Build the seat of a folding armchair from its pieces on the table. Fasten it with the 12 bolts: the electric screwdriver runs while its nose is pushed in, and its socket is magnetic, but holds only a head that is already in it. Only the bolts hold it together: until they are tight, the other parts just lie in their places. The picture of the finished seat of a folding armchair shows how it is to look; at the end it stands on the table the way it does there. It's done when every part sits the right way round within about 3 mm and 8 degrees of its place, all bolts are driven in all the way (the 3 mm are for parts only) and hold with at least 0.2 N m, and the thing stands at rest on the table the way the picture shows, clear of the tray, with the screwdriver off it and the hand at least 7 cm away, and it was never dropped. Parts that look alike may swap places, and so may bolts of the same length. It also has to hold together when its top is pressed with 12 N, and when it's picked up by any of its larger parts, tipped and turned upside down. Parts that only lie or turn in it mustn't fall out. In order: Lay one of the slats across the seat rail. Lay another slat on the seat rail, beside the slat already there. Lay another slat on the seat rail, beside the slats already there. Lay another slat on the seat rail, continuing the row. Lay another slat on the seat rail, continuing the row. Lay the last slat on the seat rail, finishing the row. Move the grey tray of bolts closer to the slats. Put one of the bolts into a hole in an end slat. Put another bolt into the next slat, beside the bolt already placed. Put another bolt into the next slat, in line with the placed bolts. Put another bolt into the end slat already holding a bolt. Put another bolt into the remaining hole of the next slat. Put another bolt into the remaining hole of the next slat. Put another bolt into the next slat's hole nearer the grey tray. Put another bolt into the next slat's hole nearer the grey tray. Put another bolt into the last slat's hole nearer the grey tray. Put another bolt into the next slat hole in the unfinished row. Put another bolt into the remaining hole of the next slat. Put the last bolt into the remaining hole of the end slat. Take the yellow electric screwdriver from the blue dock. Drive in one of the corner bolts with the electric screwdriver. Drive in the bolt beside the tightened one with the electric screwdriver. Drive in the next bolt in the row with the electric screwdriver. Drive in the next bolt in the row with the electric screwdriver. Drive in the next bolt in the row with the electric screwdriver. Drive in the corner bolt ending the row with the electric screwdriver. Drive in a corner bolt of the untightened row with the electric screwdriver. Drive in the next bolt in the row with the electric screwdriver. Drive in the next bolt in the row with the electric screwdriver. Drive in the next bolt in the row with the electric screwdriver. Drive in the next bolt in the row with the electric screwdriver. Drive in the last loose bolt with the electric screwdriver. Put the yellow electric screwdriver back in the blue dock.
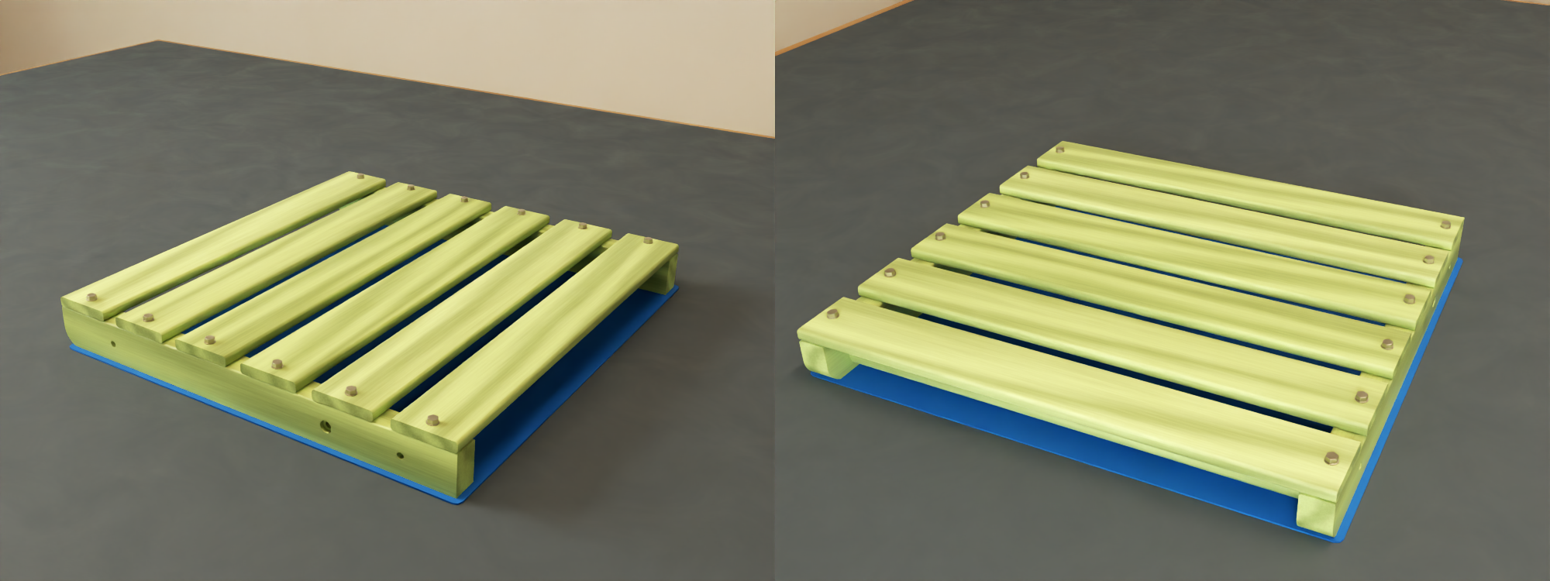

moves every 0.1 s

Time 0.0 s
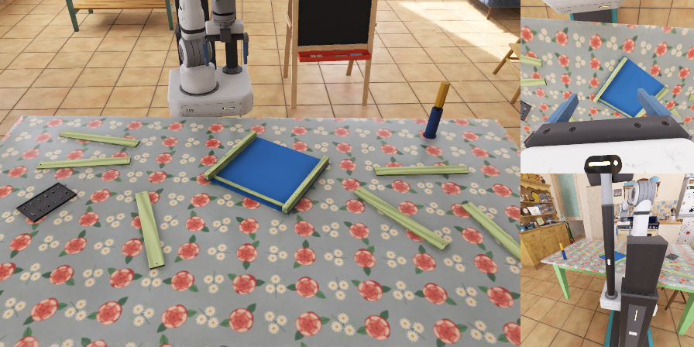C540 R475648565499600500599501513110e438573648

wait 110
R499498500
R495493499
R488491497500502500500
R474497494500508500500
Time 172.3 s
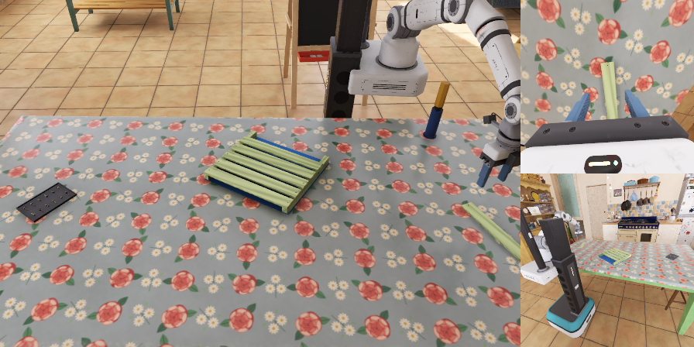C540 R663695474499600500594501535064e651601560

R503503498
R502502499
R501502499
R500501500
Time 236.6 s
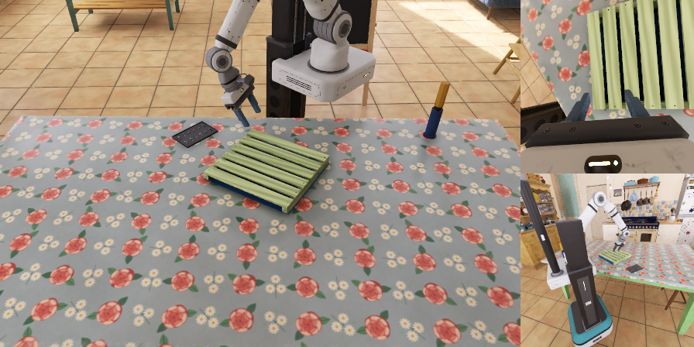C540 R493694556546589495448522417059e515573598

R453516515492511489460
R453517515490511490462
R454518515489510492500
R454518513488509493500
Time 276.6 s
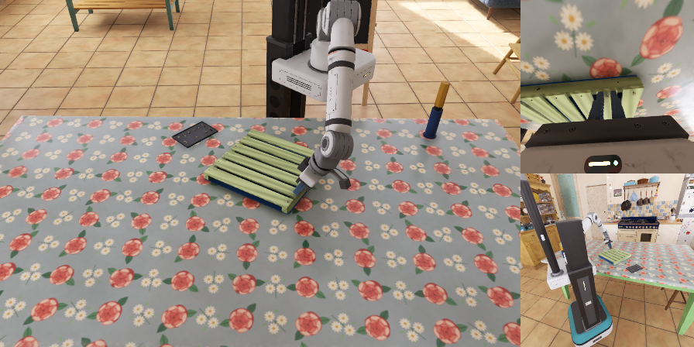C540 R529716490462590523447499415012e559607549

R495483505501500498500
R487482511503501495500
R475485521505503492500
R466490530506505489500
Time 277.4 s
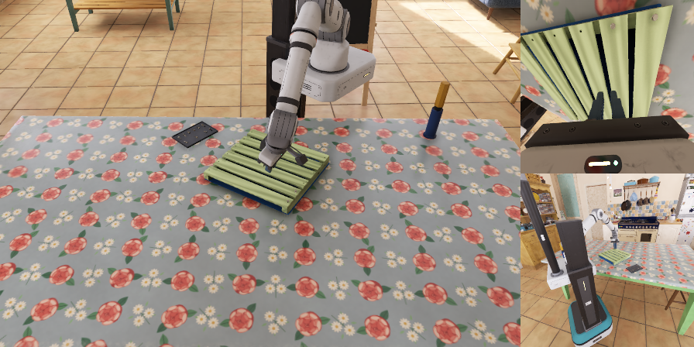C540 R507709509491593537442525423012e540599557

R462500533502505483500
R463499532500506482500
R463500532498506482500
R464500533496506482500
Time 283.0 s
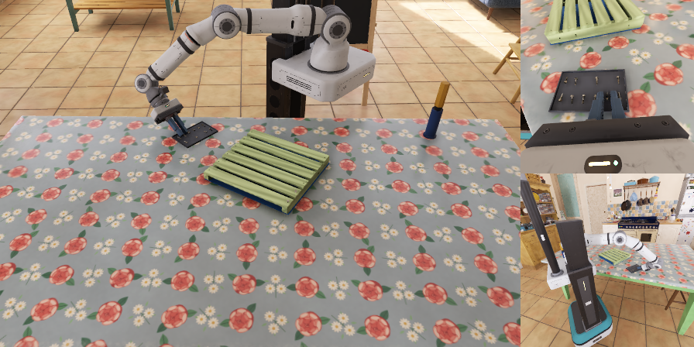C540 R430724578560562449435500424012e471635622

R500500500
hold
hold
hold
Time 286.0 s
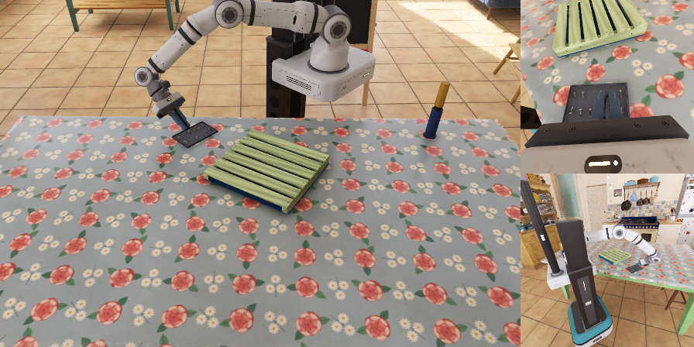C540 R435716575561566456436508423006e473624619

R538486472519495498500
R540490471520494499500
R540492471520494502500
R540492472521494504500
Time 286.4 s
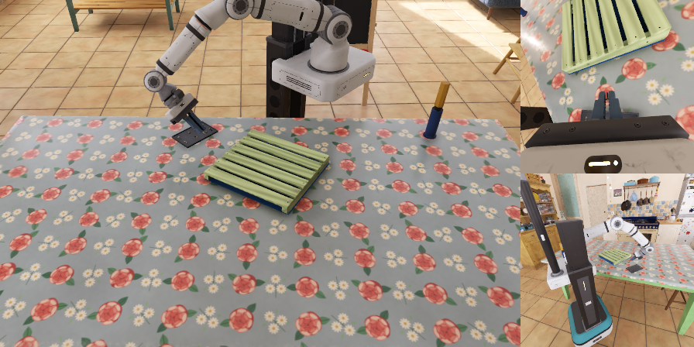C540 R452711562563576483442531424006e482612605

R540492471520494506500
R539494471520494507500
R539495470518494509500
R539494469517493511500
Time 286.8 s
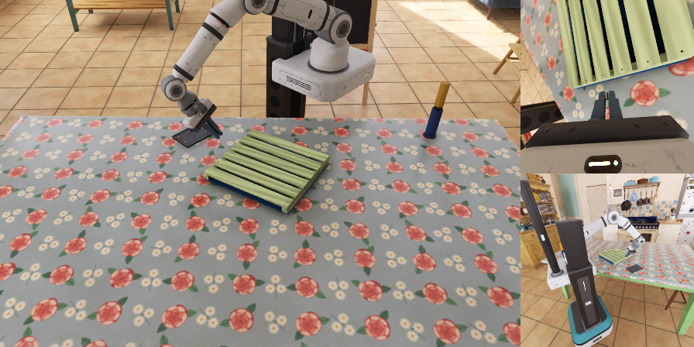C540 R468709551554584509444544430006e494603590

R540495470516493513500
R540495472514493514500
R539497473512494515500
R538497472511494517500
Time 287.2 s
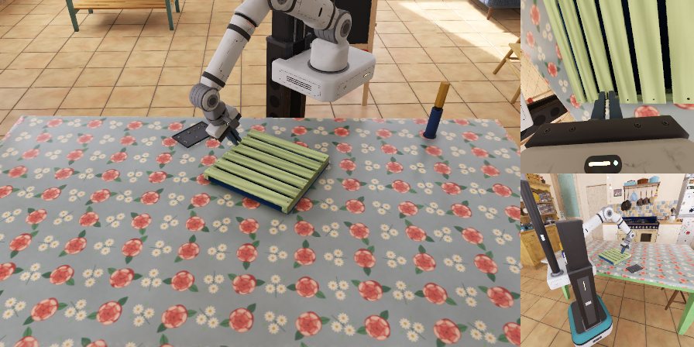C540 R484707539534589530441545433006e510596577

R538498471509493517500
R539497470507493517500
R539497471504493517500
R538498471502493518500
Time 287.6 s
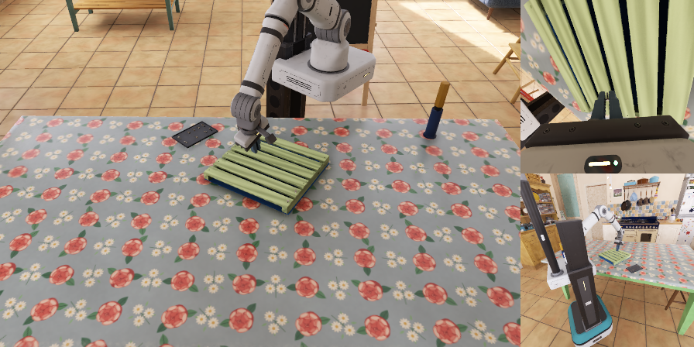C540 R500706527508592540438536430006e527592567

R538500472500492517500
R539500472499492517500
R540500471497493516500
R540501470495493515500
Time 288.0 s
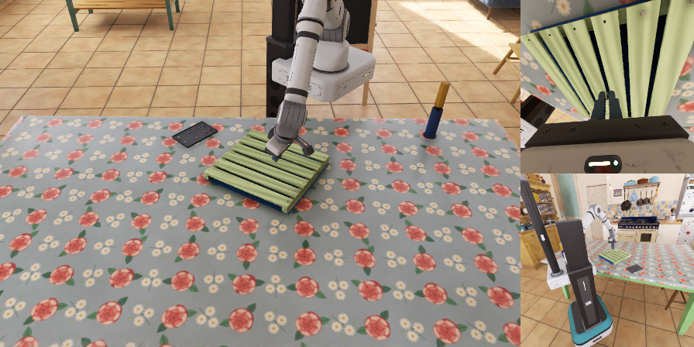C540 R516706516482591536439519423006e544590561

R539502470494493513500
R537504471494493511500
R531505476495494508500
R525505481495496506500
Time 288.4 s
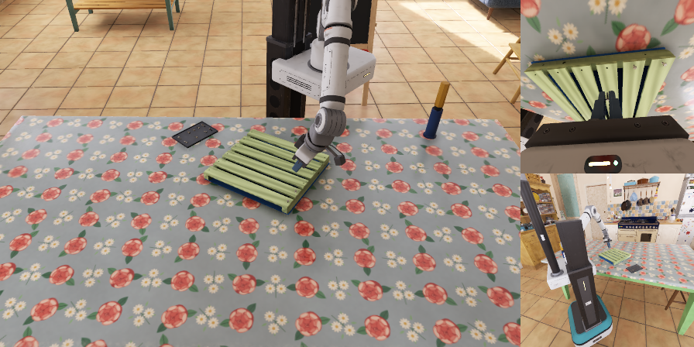C540 R529708506467590528444505417006e557592557

R518504486496497504500
R514505489497498503500
R509506493499498502500
R506506496
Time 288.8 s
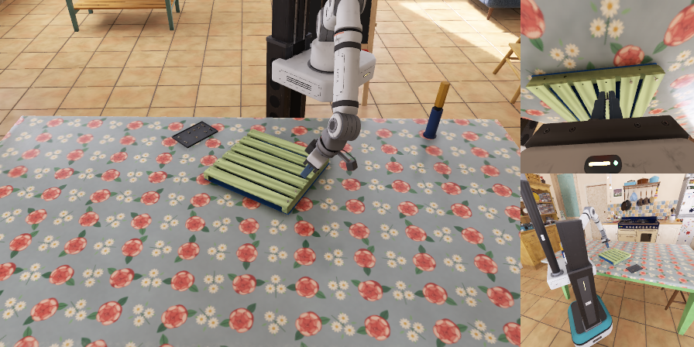C540 R536710501462590523447499415006e563594556

R504505498500499500500
R502504499
R501503500
R500503500
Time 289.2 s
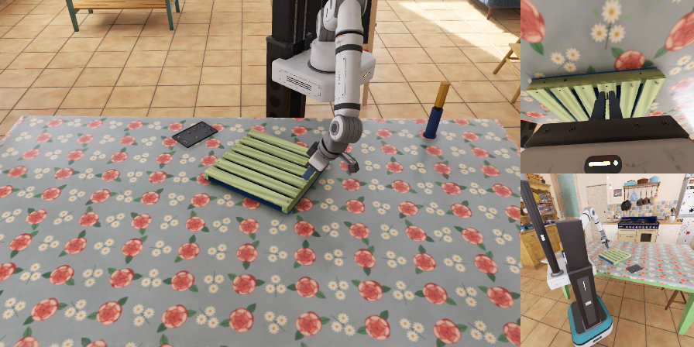C540 R536712501462590523447499415006e563595555

R500503500501500500500
hold
R500501500
hold
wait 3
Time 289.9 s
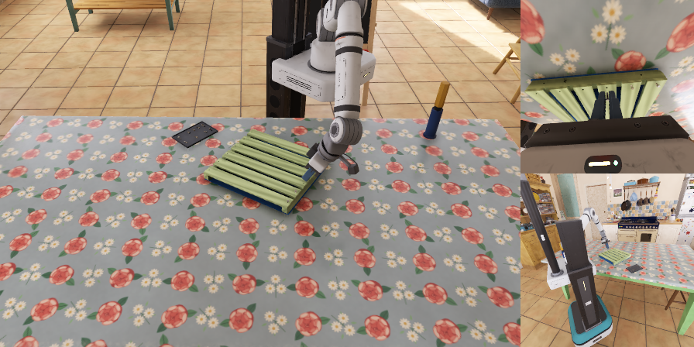C540 R536712501462589523447500415006e563596554

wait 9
R499502500
R499504500
R499506500
R500506500
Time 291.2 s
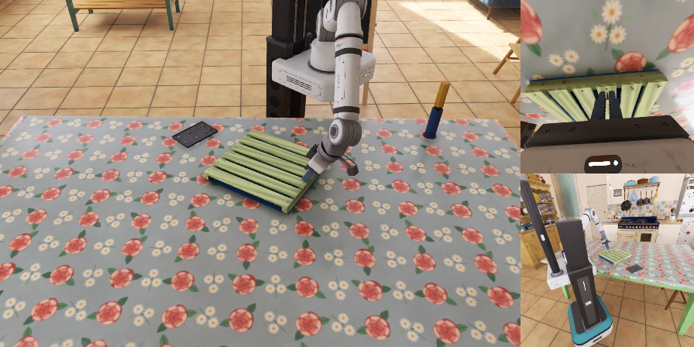C540 R536714500462589524447500415006e563597554

R500505500
R500504500
R500503501
R500502501
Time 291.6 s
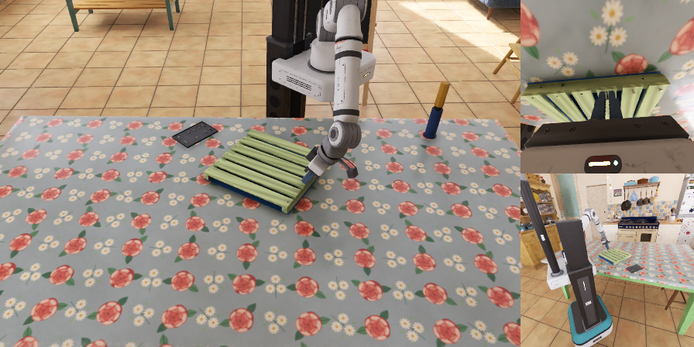C540 R536716501462589523447500415006e563598553

R500502500
R500502499
R500502500
R500500500
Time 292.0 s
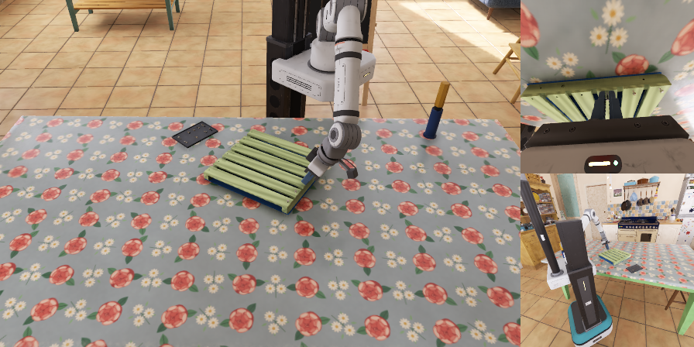C540 R536716501462589524447500415006e563599553

hold
hold
hold
hold
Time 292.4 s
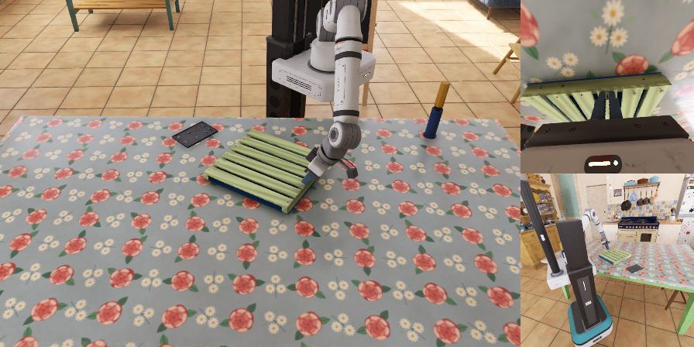C540 R536716501462589524447500415006e563598553

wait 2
R501500500
R500501500
R499501500
R498501500
R499500499
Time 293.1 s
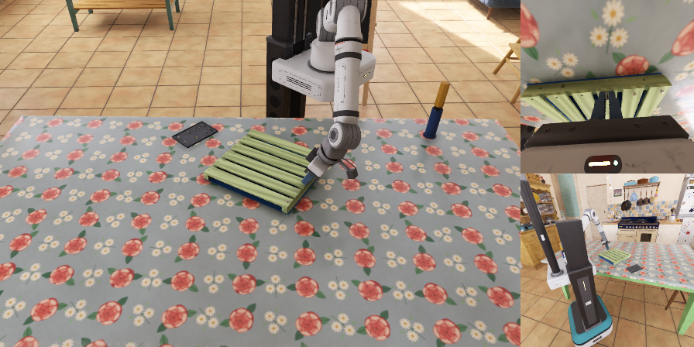C540 R536717501462589524447500415006e563599553

R499500498
R500500498
R501500499
R501500500
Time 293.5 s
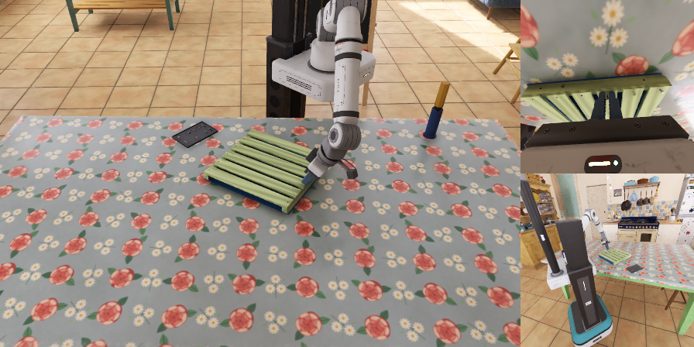C540 R536717501462589524447500415006e563599553

hold
R500500500
R499500499
R499501499
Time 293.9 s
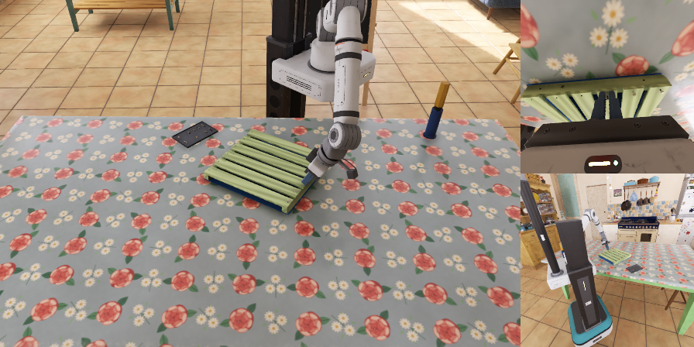C540 R536717501462589524447500415006e563599553

hold
hold
hold
hold
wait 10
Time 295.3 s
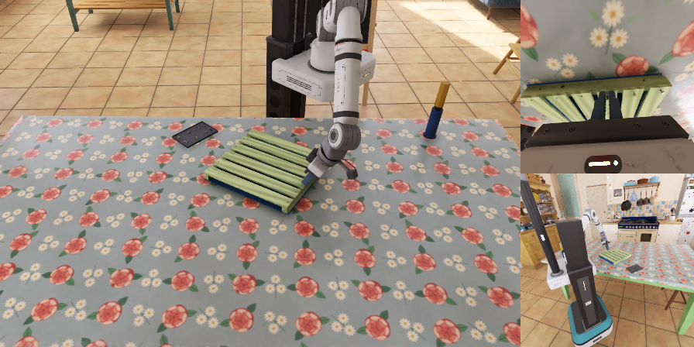C540 R536717501462589524447500415006e563599553

hold
hold
hold
hold
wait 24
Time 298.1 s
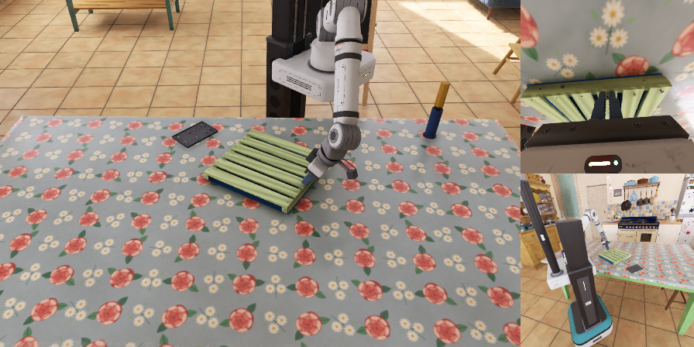C540 R536717501462589524447500415006e563599553

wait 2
R499500500499499500514
R499501500499499500506
R499500500500500500500
hold
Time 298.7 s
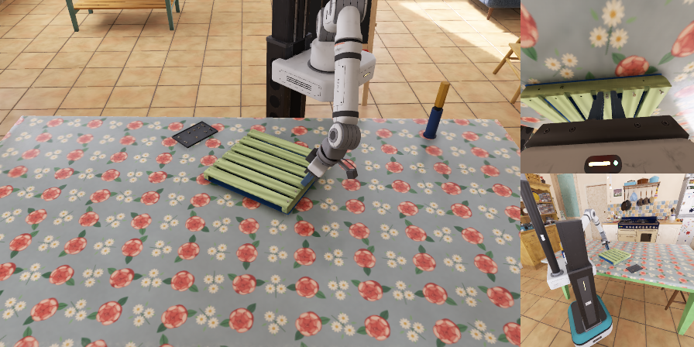C540 R536717500462590523448500415012e563599553

hold
R501495501
R501489501
R500481502500496500500
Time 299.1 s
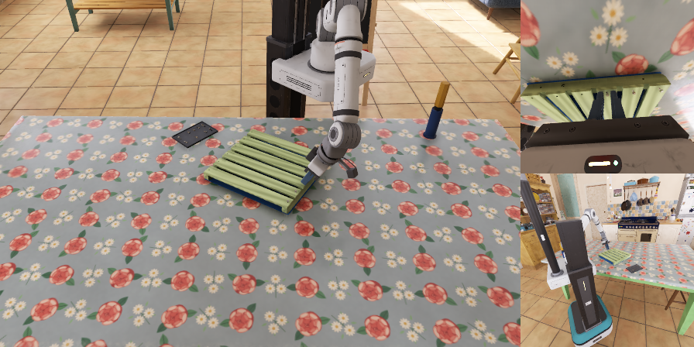C540 R536716501462590523447500415012e563597553

R498476503502492500500
R487473511505486499500
R475473521509481498500
R464477530513478497500
